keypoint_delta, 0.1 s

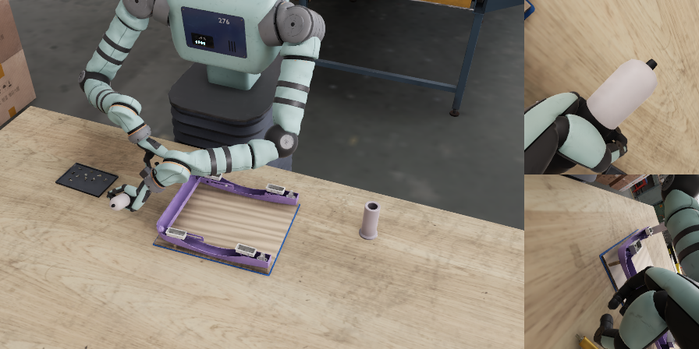R -283 1096 1298, -9 95 -29, 97 2 -23, 3, tips 15 29 91, 15 51 92, 6 37 62. L -389 1069 1180, -97 5 23, 5 -91 41, 0, tips 13 -32 102, 17 -37 103, 3 -36 101. Base. Camera 1132, 0 64 77, 100 -1 0

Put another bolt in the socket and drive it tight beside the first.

R500500500505500499496500501t500500500i500500500m500500500 L499497497500502500500502500t507483494i497522485m500500500
